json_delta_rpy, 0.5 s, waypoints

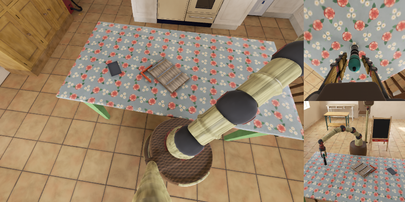R 267 -725 947, -2 -1 -100, 41 -91 0, 52. Base. Camera 30 163 1624, 38 -12 -91, -31 -95 0

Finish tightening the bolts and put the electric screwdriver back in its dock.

{"arm": {"position": {"x": -0.5, "y": -0.4, "z": 86.0}, "rotation": {"roll": 0.2, "pitch": -0.9, "yaw": 0.0}}, "base": {"forward": -0.3, "left": -0.5, "turn_left": 0.0}}
